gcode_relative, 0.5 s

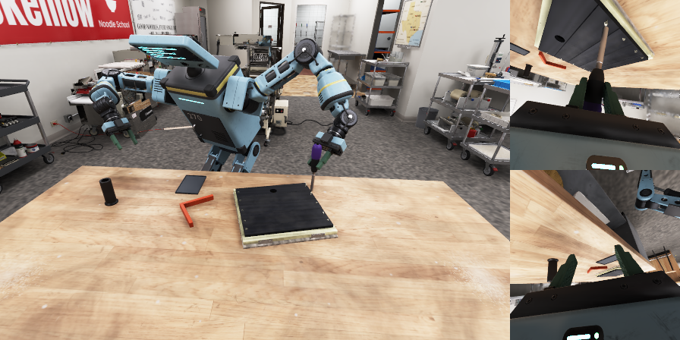R 438 -180 114, 0 62 -79, -100 0 0, 70. L 219 669 167, 75 -20 -63, 26 97 0, 29. Base. Camera 1051 961 594, -73 -49 -47, -56 83 1

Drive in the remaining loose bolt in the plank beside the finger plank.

T2 G91 G1 X0.0 Y-0.6 Z-10.8 A0.0 B0.0 C0.0 S0.0
